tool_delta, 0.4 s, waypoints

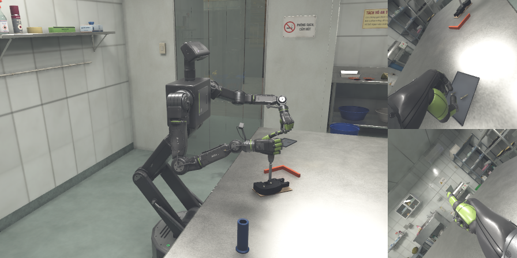R 410 515 1455, 92 -5 40, 39 -11 -91, 0, tips 66 94 80, 22 40 72, 5 40 72, -11 37 70, -28 42 72. L 588 685 2066, -1 100 5, -16 -5 99, 3, tips 17 -34 107, 18 -60 108, 6 -43 74, -10 -40 66, -21 -39 60. Base. Camera 749, -1 30 95, 100 2 0

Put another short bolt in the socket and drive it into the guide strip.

R494500499499501501500t498501500i500502496m500502495r499502495l500500498 L500500500500500500501t500500500i500500500m500500500r500500500l500500500 B500500500
